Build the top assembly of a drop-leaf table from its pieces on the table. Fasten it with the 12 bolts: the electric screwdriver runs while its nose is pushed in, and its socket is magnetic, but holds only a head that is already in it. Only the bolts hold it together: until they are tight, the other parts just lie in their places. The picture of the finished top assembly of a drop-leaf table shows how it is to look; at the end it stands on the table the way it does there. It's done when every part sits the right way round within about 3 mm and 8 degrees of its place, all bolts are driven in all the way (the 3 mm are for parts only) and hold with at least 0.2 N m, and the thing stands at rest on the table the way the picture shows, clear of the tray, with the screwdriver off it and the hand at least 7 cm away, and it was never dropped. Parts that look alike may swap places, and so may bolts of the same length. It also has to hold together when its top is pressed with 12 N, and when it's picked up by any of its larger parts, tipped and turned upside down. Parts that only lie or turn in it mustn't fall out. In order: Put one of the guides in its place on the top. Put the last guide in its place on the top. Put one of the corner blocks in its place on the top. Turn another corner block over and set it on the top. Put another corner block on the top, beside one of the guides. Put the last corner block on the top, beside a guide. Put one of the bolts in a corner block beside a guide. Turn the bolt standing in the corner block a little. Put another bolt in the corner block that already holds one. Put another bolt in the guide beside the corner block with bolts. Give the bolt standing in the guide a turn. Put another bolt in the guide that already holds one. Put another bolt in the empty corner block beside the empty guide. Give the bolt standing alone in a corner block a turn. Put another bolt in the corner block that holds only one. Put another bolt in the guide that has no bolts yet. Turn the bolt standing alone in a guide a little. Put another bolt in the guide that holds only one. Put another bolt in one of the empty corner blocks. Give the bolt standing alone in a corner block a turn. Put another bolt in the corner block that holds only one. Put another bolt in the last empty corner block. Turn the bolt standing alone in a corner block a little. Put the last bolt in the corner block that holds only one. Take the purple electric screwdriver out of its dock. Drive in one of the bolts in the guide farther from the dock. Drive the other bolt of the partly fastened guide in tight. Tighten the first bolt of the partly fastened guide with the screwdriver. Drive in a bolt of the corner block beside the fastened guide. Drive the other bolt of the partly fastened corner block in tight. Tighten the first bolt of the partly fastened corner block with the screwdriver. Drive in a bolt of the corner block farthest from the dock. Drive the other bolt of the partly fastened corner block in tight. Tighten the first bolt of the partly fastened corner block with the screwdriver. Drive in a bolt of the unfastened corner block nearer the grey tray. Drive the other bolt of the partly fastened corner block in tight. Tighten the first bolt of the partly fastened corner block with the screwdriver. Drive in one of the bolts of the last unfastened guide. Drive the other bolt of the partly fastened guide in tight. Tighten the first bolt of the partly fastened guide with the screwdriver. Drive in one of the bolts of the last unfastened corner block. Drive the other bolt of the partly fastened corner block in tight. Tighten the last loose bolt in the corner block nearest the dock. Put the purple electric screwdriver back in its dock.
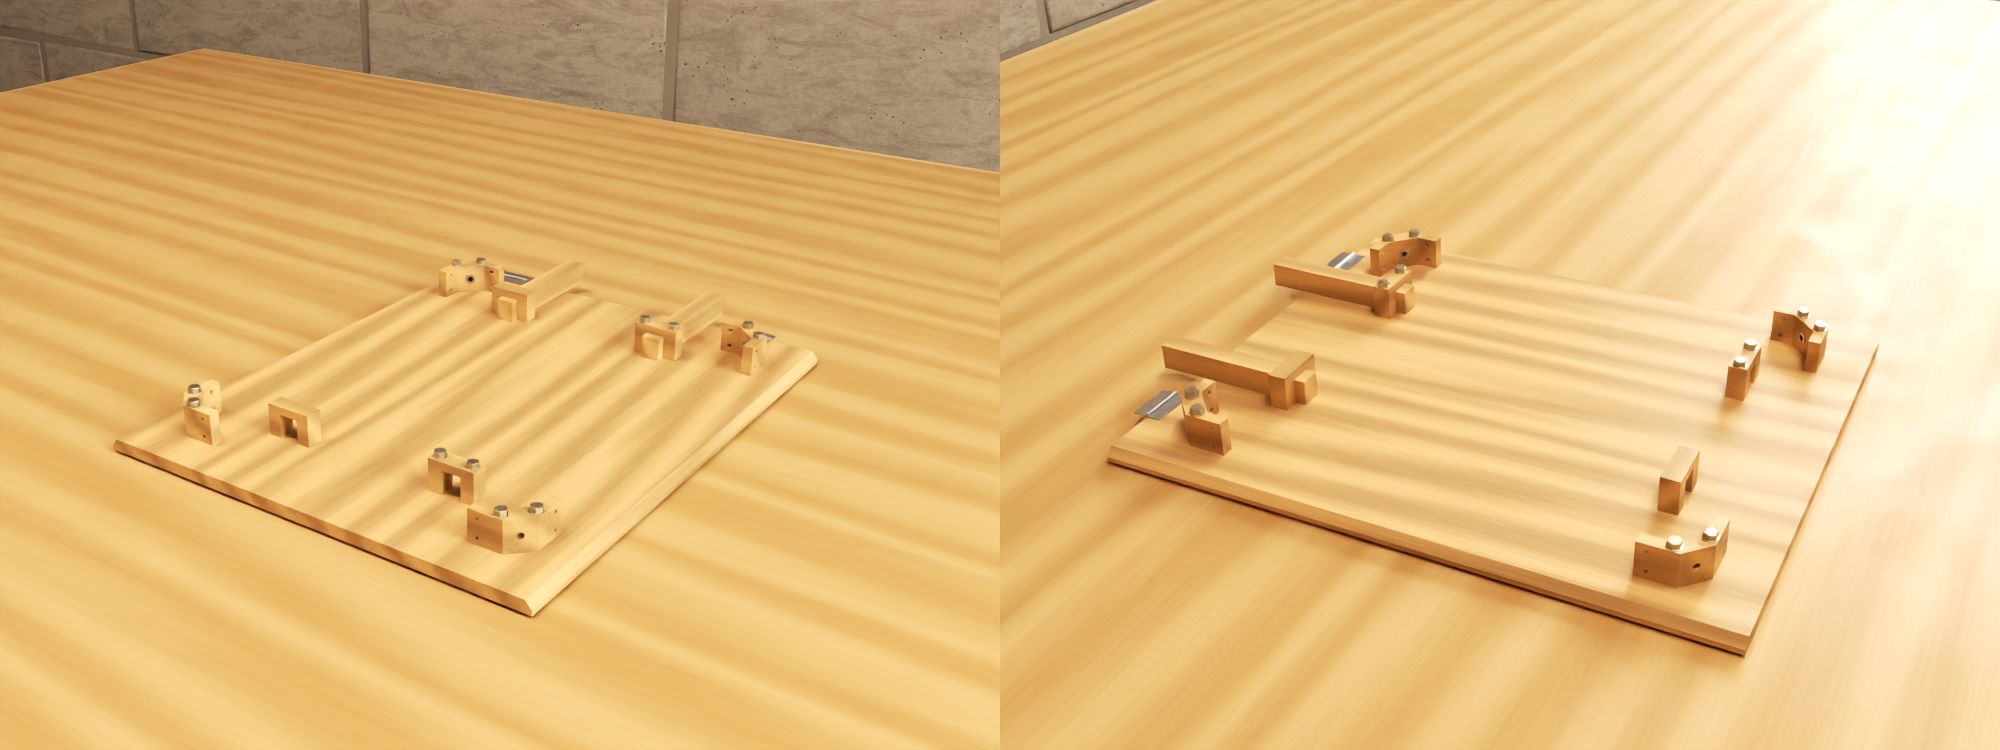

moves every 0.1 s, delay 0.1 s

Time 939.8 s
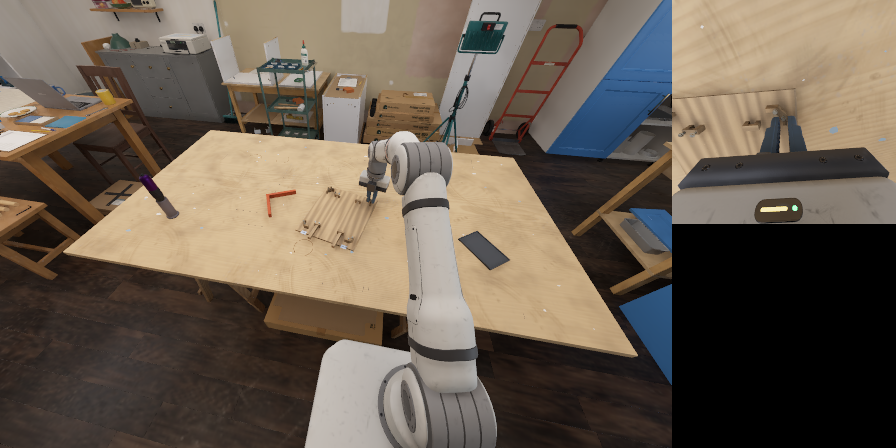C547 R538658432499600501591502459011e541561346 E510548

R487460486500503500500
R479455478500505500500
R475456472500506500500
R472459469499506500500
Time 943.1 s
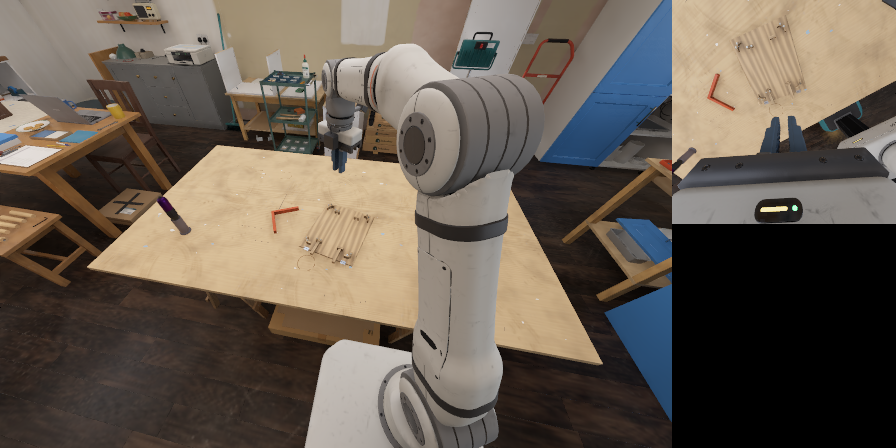C547 R503594394499600500578501437011e530524305 E510548

R500493501e498469506
Re498479505
hold
hold
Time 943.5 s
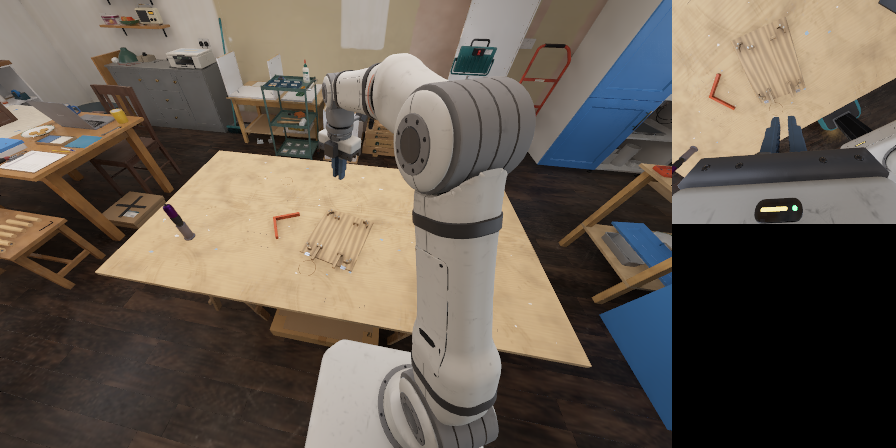C547 R503601395499600500578500437011e530526307 E510548

hold
hold
B500500502
R497499499 B498500507
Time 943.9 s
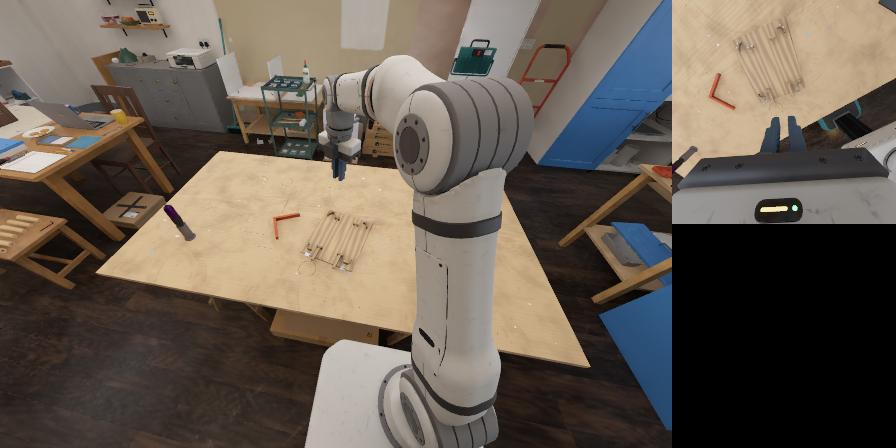C547 R503602395499600500578500437011e530525307 E510548

R491499497500499500500 B495500516
R483499494500497500500 B493500528
R476499491500495500500 B491500540
R472500492500495500500 B488501552
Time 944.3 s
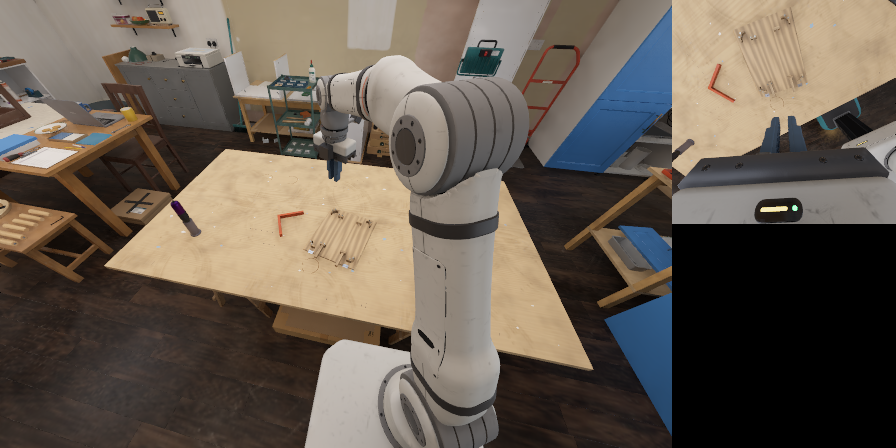C547 R499601393499600500580500439011e529525307 E510548

R470500491500495500500 B486500564
R469499488500494500500 B484501576
R470500489500494500500 B483502585
R471500490500495500500 B481502597
